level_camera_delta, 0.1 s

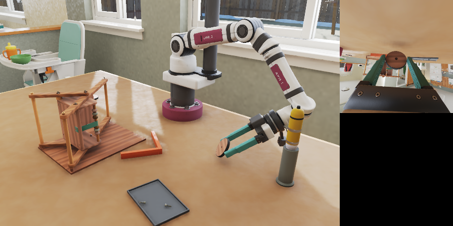R 172 452 781, -84 54 1, 1 3 -100, 62. Camera 1261, 0 40 92, 100 0 0

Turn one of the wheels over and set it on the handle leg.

R505514495497498498497
